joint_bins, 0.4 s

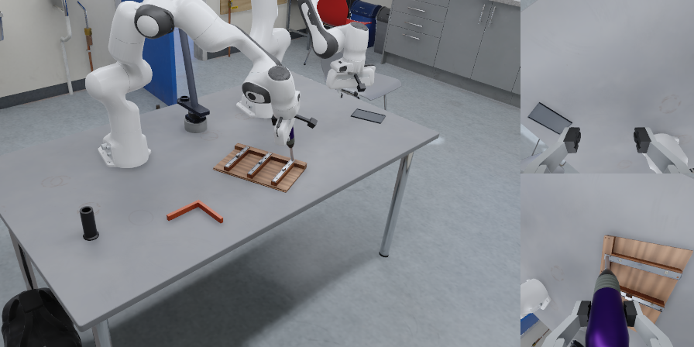R joints 10 23 30 118 18 35 -6, 519 52 179, -11 37 -92, 46 -81 -38, 35. L joints -10 -11 -1 151 0 41 -36, 472 441 214, 0 0 -100, -42 -91 0, 60. Camera 1582 -1088 986, -61 58 -54, 67 74 4

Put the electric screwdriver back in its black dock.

123 118 129 128 132 139 125 0 128 128 128 128 128 128 128 189
